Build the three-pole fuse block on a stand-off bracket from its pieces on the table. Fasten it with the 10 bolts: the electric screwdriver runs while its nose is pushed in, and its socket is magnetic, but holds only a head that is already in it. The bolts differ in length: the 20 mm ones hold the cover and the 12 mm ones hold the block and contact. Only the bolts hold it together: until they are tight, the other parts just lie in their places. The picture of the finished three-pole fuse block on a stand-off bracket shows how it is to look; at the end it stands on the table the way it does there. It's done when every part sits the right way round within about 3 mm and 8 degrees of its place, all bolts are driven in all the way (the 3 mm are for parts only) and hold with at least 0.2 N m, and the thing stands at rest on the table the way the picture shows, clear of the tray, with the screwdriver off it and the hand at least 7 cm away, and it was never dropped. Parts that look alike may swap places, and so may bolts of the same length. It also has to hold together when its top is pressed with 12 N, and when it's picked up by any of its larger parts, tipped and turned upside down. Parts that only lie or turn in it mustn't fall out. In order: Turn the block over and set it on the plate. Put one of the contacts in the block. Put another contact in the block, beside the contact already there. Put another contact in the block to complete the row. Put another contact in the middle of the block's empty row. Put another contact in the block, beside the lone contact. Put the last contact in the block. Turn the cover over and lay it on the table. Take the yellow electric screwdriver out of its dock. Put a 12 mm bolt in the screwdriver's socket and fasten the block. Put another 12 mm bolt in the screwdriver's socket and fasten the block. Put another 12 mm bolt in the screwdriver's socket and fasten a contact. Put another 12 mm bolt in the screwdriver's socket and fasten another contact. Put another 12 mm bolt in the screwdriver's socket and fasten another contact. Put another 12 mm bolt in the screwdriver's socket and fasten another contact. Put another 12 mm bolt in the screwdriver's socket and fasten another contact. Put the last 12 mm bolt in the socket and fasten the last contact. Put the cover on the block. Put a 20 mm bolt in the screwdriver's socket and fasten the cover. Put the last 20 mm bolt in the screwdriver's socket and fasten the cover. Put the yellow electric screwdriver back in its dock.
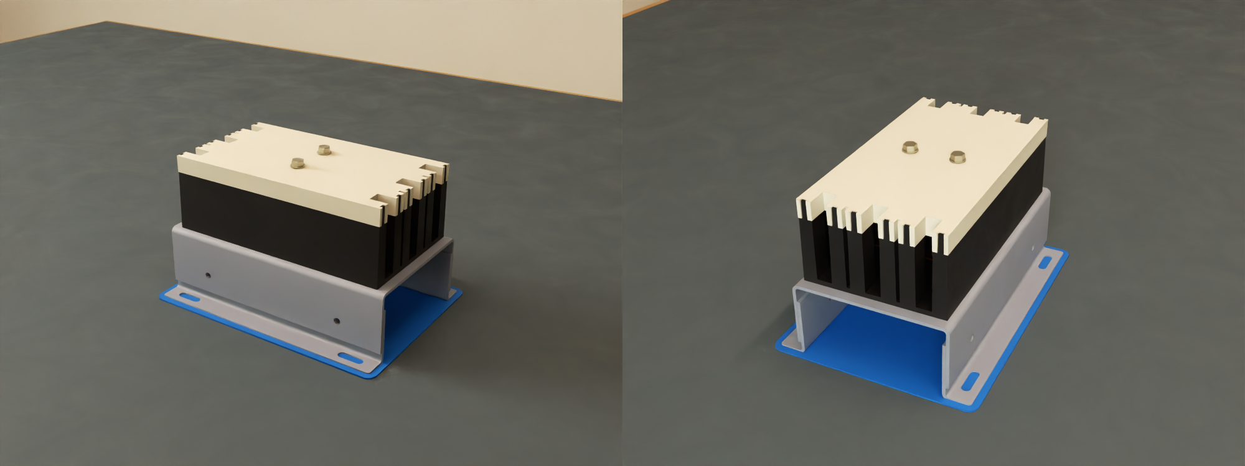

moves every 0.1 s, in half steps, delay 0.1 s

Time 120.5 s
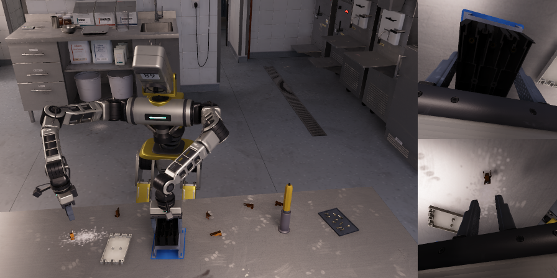C529 R366750540506600500447503585026e341676606 L460757528500600500400500498083e505678579

L498500502
hold
hold
hold
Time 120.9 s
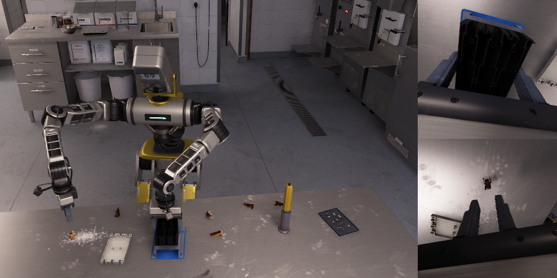C529 R365750539501600499450501587026e342675605 L460757528500600500400500498083e505678579

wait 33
L502504500
L506510503502500500500
L506514503
L504512501
